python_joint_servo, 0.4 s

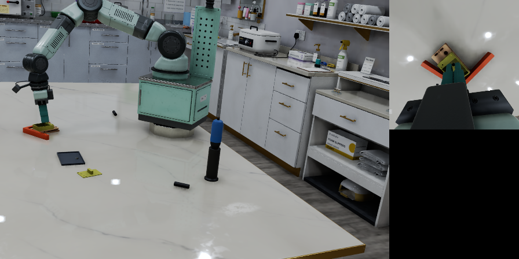R joints 70 66 34 87 -42 50 -148, 338 -407 56, -10 12 -99, 78 63 0, 6. Camera 1778 732 598, -90 -32 -29, -36 93 10
arm.servo_j([1.224, 1.153, 0.593, 1.527, -0.738, 0.866, -2.582])
arm.gripper.move(0.006)

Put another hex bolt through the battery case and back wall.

arm.servo_j([1.217, 1.176, 0.589, 1.496, -0.739, 0.872, -2.590])
arm.gripper.move(0.000)
